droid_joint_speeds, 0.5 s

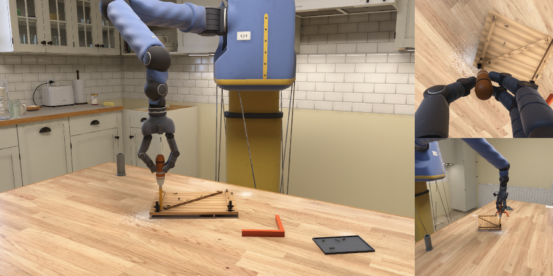R joints 94 36 -123 86 -60 7 26, 825 -306 187, -3 2 -100, -39 92 3, 18, tips 0 -25 175, 15 18 177, -15 14 176. Torso joints 901. Base. Camera 2032 17 523, -97 -13 -19, -13 99 0

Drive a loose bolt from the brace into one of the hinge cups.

[-0.01, 0.00, 0.00, -0.01, 0.01, 0.00, -0.01, 0.98, 0.000, 0.000, 0.000, 0.000, 0.000, 0.000, 0.000, 0.000, 0.000, 0.000, 0.000, 0.000, 0.000]
